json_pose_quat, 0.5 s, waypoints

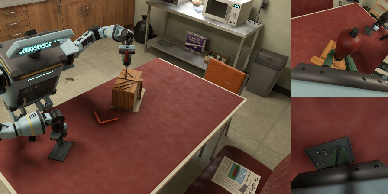R 467 -92 19, 0 0 -100, -48 88 0, 10. L 390 511 325, 52 -50 -69, -69 -73 1, 33. Base. Camera 1482 -586 1174, -51 63 -59, 73 68 8
{"right": {"position": [0.467, -0.092, 0.019], "rotation": [0.001, -0.247, 0.969, -0.002], "gripper": 0.010}, "left": {"position": [0.390, 0.511, 0.325], "rotation": [0.147, 0.856, -0.338, 0.363], "gripper": 0.033}, "base": [0.000, 0.000, 0.000]}

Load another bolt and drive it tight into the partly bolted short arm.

{"right": {"position": [0.467, -0.092, 0.015]}, "left": {"position": [0.390, 0.511, 0.323], "rotation": [0.147, 0.855, -0.337, 0.365], "gripper": 0.023}}
